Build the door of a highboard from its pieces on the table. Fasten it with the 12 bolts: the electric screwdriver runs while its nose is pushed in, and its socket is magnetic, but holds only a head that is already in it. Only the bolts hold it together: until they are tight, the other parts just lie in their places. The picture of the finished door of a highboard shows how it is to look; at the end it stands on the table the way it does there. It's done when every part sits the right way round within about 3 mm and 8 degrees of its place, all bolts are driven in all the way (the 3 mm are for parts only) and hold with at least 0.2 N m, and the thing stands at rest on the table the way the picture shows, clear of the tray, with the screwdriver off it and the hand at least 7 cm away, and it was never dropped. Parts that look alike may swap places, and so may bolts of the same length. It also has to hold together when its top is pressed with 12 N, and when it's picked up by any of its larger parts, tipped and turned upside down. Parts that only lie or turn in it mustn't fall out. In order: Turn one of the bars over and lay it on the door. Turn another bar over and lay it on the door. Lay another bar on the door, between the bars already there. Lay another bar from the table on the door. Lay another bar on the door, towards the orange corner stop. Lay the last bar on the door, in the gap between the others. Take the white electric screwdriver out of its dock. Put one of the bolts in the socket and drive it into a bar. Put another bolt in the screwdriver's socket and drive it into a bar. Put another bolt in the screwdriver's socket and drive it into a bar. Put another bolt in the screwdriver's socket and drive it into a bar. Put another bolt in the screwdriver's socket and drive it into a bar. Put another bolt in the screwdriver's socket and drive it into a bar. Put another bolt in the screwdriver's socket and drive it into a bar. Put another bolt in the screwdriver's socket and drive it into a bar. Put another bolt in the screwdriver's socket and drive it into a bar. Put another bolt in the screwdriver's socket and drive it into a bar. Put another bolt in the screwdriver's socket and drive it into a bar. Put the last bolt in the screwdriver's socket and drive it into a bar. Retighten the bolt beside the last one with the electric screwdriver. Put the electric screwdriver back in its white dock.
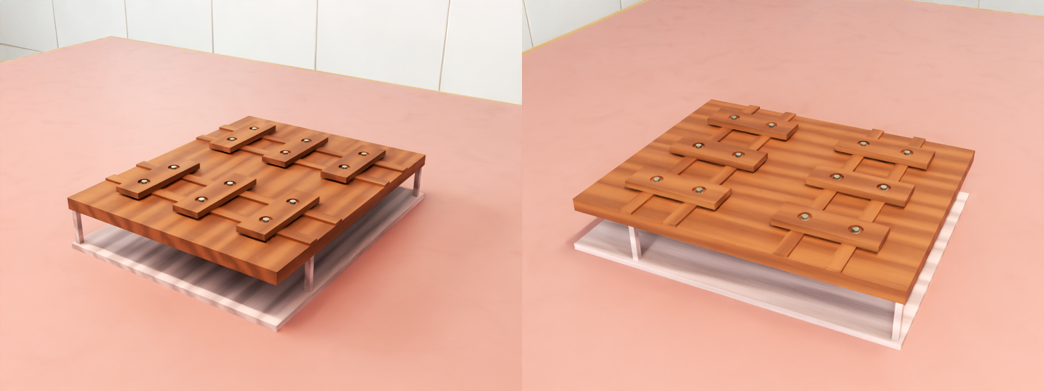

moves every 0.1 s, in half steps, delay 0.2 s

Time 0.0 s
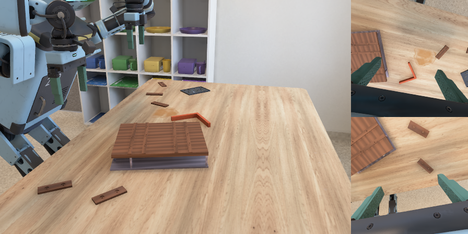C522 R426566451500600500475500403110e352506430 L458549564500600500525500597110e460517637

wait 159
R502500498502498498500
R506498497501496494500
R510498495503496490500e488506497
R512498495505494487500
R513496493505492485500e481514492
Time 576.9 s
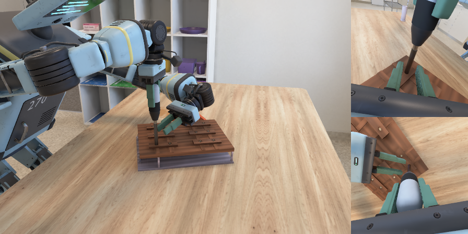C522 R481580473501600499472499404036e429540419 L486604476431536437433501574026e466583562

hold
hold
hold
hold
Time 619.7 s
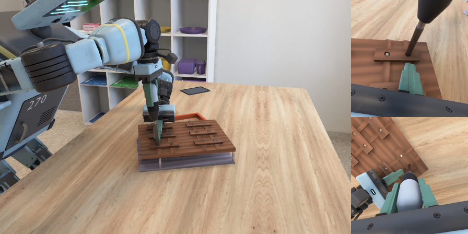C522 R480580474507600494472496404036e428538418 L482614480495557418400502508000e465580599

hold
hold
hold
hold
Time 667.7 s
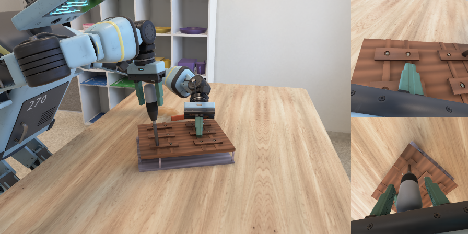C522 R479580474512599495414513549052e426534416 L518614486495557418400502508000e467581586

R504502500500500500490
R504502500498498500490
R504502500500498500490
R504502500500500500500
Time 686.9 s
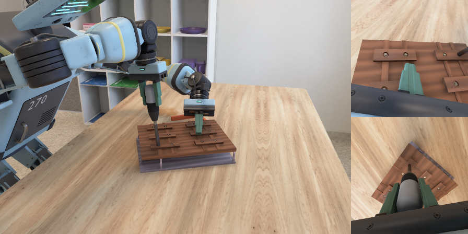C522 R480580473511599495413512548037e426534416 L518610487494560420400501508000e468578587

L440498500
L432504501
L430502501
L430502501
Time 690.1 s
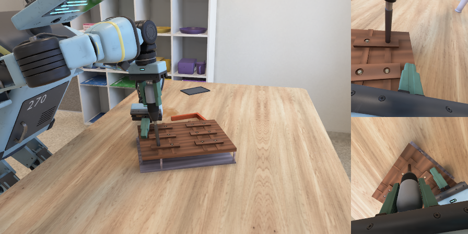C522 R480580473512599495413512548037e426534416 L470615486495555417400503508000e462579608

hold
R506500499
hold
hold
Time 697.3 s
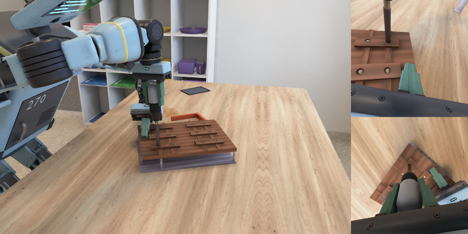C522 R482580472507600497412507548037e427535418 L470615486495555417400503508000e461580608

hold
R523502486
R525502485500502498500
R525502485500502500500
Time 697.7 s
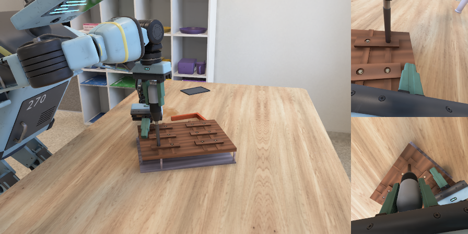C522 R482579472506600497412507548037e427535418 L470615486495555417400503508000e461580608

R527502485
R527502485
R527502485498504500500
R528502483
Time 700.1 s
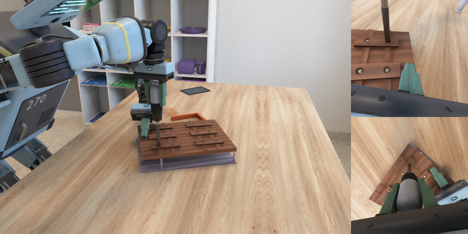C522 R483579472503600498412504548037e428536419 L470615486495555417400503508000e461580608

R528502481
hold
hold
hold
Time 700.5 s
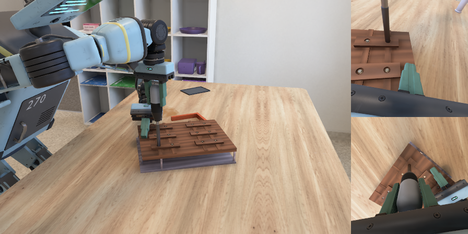C522 R483579472503600499412504548037e428536419 L470615486495555417400503508000e461580608

hold
hold
hold
hold
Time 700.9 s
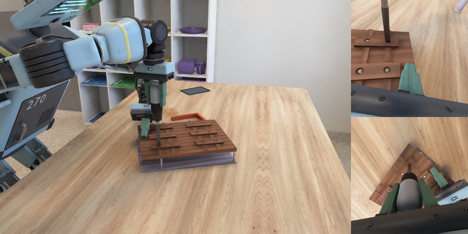C522 R483579471503600499412504548037e428536419 L470615486495555417400503508000e461580608

hold
hold
hold
hold
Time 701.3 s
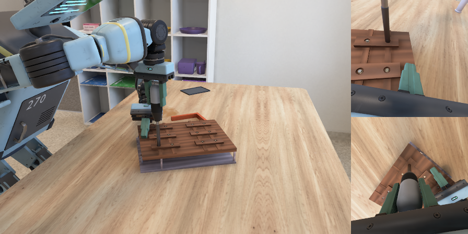C522 R483579471503600499412504548037e428536419 L470615486495555417400503508000e461580608

hold
hold
hold
hold
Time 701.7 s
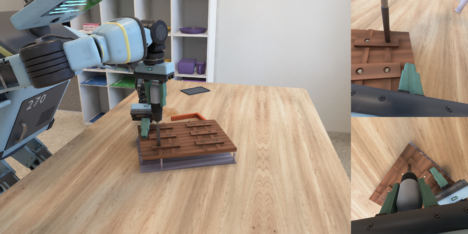C522 R483579471503600499412504548037e428536419 L470615486495555417400503508000e461580608

hold
hold
hold
hold
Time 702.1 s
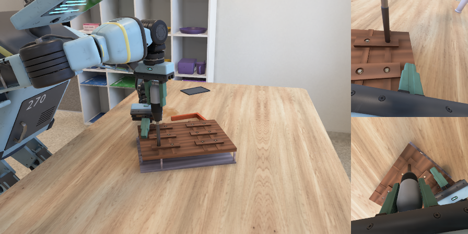C522 R483579471503600499412504548037e428536419 L470615486495555417400503508000e461580608

hold
hold
hold
hold
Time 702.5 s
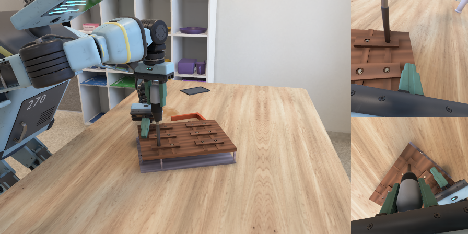C522 R483579471503600499412504548037e428536419 L470615486495555417400503508000e461580608

hold
hold
hold
hold
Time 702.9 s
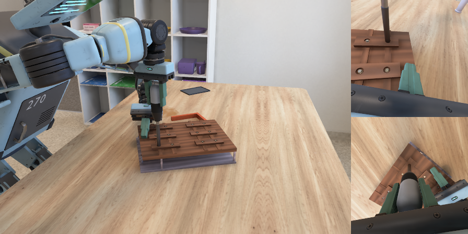C522 R483579471503600499412504548037e428536419 L470615486495555417400503508000e461580608

hold
hold
hold
hold
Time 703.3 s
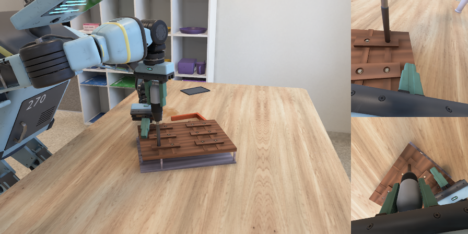C522 R483579471503600499412504548037e428536419 L470615486495555417400503508000e461580608

hold
hold
hold
hold
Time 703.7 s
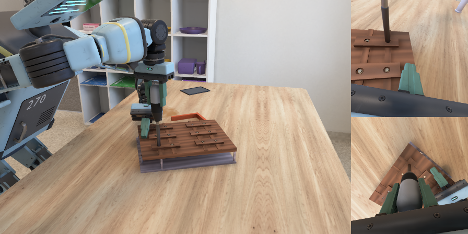C522 R483579471503600499412504548037e428536419 L470615486495555417400503508000e461580608

hold
hold
hold
hold
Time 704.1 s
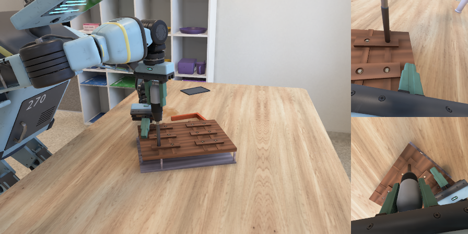C522 R483579471503600499412504548037e428536419 L470615486495555417400503508000e461580608

hold
hold
hold
hold
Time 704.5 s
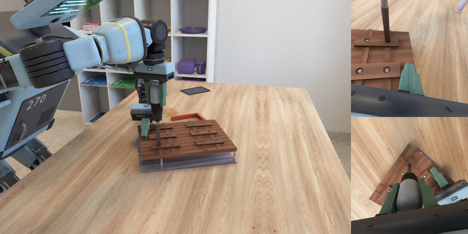C522 R483579471503600498412504548037e428536419 L470615486495555417400503508000e461580608

hold
hold
R526502483500502498500
R524504483
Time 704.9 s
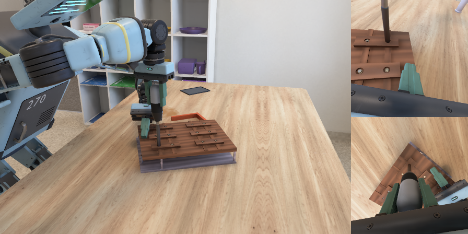C522 R483579471503600498412504548037e428536419 L470615486495555417400503508000e461580608

R522504484500504496500
R520504484
R520504484499502494500
R519504486
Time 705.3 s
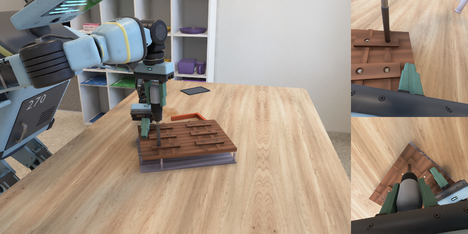C522 R483579472504600498412504548037e428536418 L470615486495555417400503508000e461580608

R519504486499502494500
R519504486
R519504486
hold
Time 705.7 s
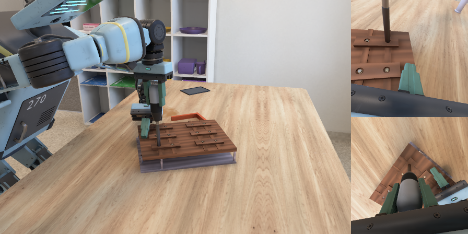C522 R483579472505600498412506548037e427536418 L470615486495555417400503508000e461580608

hold
hold
hold
hold
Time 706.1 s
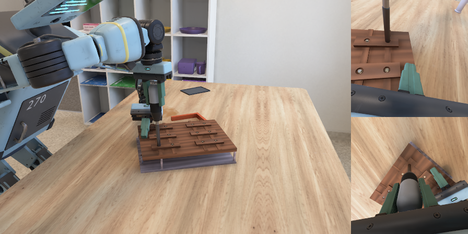C522 R482579472506600498412506548037e427536418 L470615486495555417400503508000e461580608

R519504486500504496500
R517504488
R515504488498502496500
R515504488
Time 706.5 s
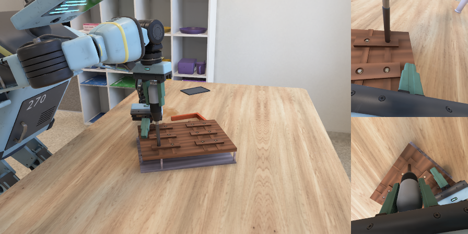C522 R482579472506600497413507548037e427536417 L470615486495555417400503508000e461580608

R515504488498502496500
R513504491498502496500
R513504491498502496500
R511504491498502496500
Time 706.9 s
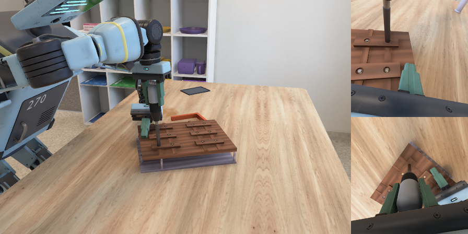C522 R482580472508600497413508548037e427535417 L470615486495555417400503508000e461580608

hold
hold
hold
hold
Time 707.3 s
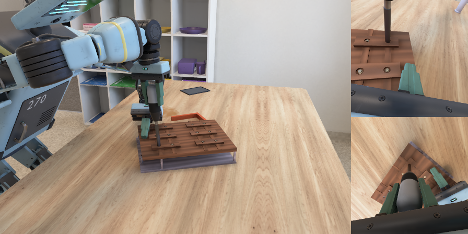C522 R481580472509600496413509548037e427535417 L470615486495555417400503508000e461580608

hold
hold
R513504491498502498500
R511504491498502496500
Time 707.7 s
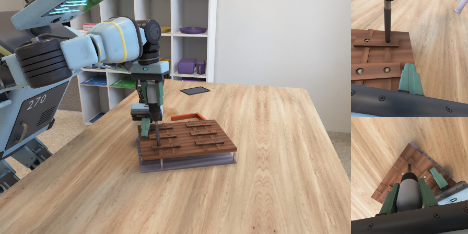C522 R481580472509600496413510548037e427535417 L470615486495555417400503508000e461580608

hold
R509504493
hold
R509504493498500496500
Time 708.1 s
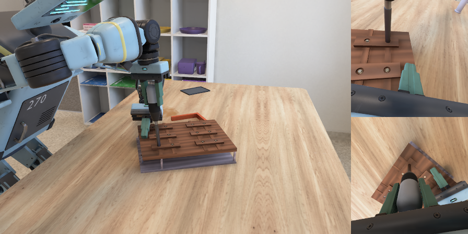C522 R481580472510599496413510549037e426535416 L470615486495555417400503508000e461580608

R509504493
hold
hold
hold
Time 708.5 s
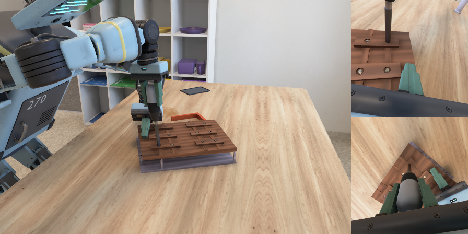C522 R481580472510599496413511548036e426535416 L470615486495555417400503508000e461580608

hold
hold
R510504495
hold
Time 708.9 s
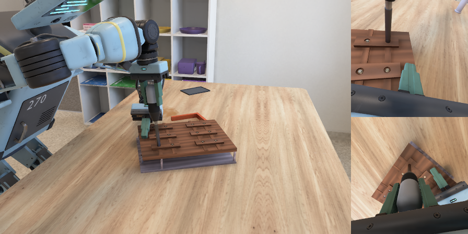C522 R481580472510599496413511548036e426535416 L470615486495555417400503508000e461580608

R510504495498502496500
hold
R510504495498500496500
R508506495
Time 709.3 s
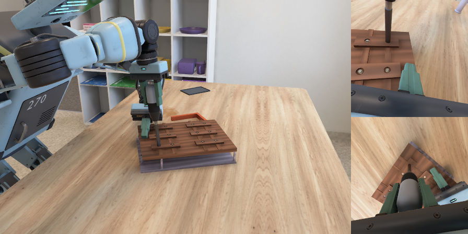C522 R481580472511599496413512549036e426535416 L470615486495555417400503508000e461580608

R508504495
hold
hold
R508504497497500494500
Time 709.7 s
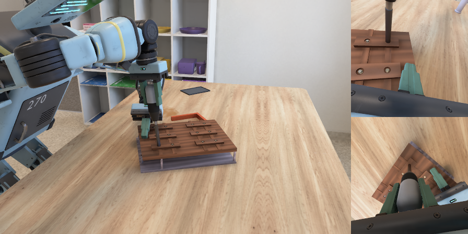C522 R480580472511599495413512548036e426535416 L470615486495555417400503508000e461580608

hold
R510504497498502496490
R510504497498502496490
R508504497500500496490
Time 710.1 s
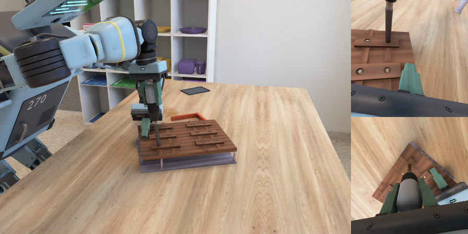C522 R480580472511599495413512548036e426535416 L471615486495555417400503508000e461580608

R508506495
R508504497
R508504497
R508504497500500496490
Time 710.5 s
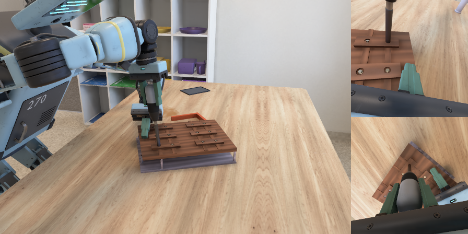C522 R480580472511599495414512549036e426535416 L471615486495555417400503508000e461580608

R508506497500500496464
R506504497
hold
R504504498
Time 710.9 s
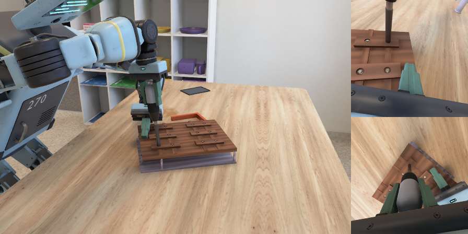C522 R480580472512599495414512549036e426535416 L471615486495555417400503508000e461580608

hold
hold
hold
hold
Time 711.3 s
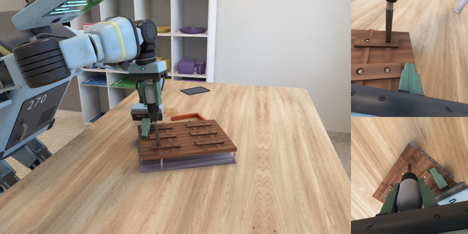C522 R480580472512599495414513549036e426535416 L471615486495555417400503508000e461580608

R506506497
hold
hold
hold
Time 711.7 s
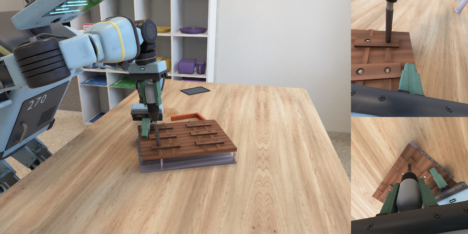C522 R480580472512599495414513549036e426535416 L471615486495555417400503508000e461580608

hold
hold
hold
hold
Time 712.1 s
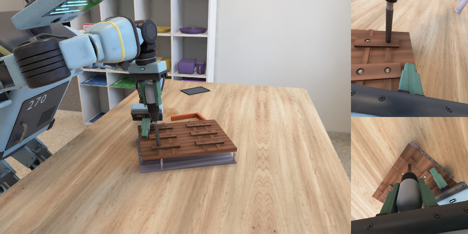C522 R480580472512599495414513549036e426535416 L471615486495555417400503508000e461580608

hold
hold
hold
hold
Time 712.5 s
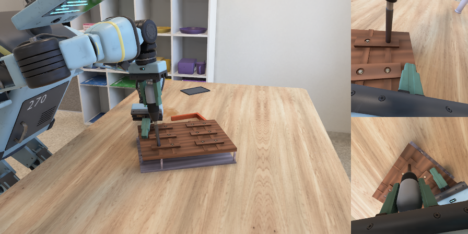C522 R480580472512599495414513549035e426535416 L471615486495555417400503508000e461580608

hold
hold
hold
hold
